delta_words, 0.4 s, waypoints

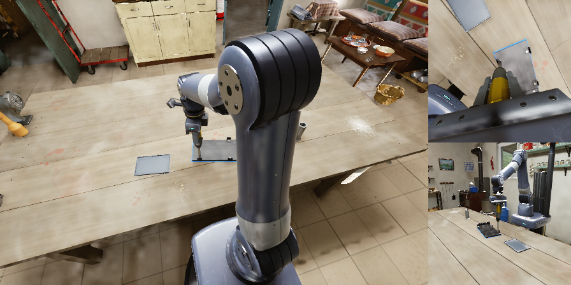R -67 528 450, -1 100 0, 8 0 100, 31. Base. Camera 689, 0 78 62, 100 0 0

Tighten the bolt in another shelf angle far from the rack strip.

R up 4 tipaway 0 close 31 B500500500
